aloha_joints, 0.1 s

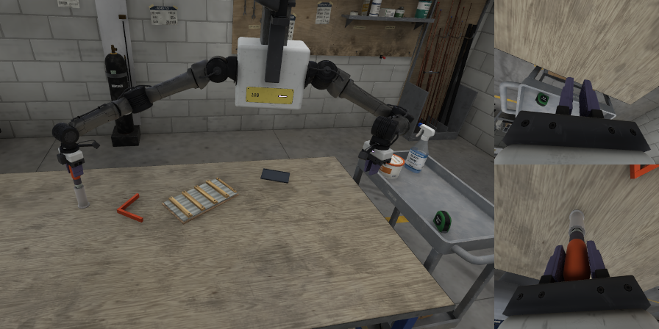R joints 8 67 0 47 67 -81 1, 322 -803 184, 0 -1 -100, 64 77 0, 35. L joints 41 61 -36 115 73 -106 158, 447 371 334, 0 0 -100, -88 -47 0, 14. Torso joints 461. Base. Camera 1439 -163 969, -84 5 -54, 2 100 6
[0.715, 1.064, -0.637, 2.001, 1.281, -1.855, 2.766, 0.15, 0.146, 1.169, -0.002, 0.826, 1.178, -1.410, 0.013, 0.37, 0.461, 0.000, 0.000, 0.000]

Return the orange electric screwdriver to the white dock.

[0.716, 1.063, -0.637, 2.001, 1.281, -1.855, 2.767, 0.15, 0.164, 1.161, -0.012, 0.805, 1.169, -1.404, 0.000, 0.00, 0.461, 0.000, 0.000, 0.000]
